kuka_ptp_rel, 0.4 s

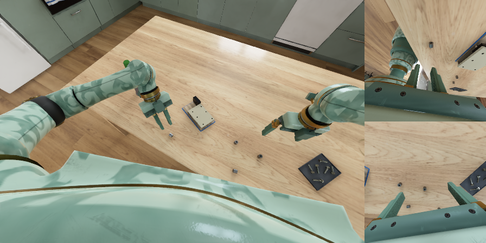R joints 87 70 -103 122 101 -88 80, 373 -320 141, 0 0 -100, 0 -100 0, 110. L joints 48 41 -59 107 123 -107 135, 344 124 120, -39 -39 -83, 71 -70 0, 28. Torso joints 346. Base. Camera 125 12 603, 45 9 -89, 19 -98 0

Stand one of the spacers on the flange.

R: PTP_REL {A1 0.23, A2 0.14, A3 0.08, A4 0.18, A5 0.24, A6 -0.23, A7 0.07}
L: PTP_REL {A1 -11.35, A2 -1.91, A3 6.06, A4 -9.11, A5 -4.37, A6 11.70, A7 -8.94}
SET_torso({t1 -1.5})
